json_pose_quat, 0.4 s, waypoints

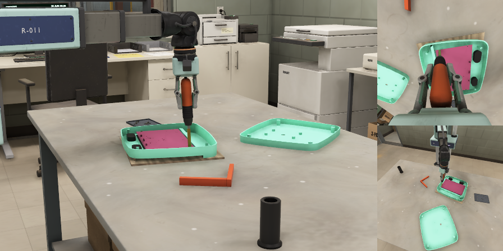R 689 192 165, 2 -3 -100, -95 32 -3, 30. Base. Camera 56 -1239 473, 40 89 -23, 91 -41 -1
{"arm": {"position": [0.689, 0.192, 0.165], "rotation": [0.001, -0.584, 0.811, -0.017], "gripper": 0.030}, "base": [0.000, 0.000, 0.000]}

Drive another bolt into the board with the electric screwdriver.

{"arm": {"position": [0.692, 0.199, 0.154], "rotation": [-0.001, -0.445, 0.895, -0.038], "gripper": 0.020}}
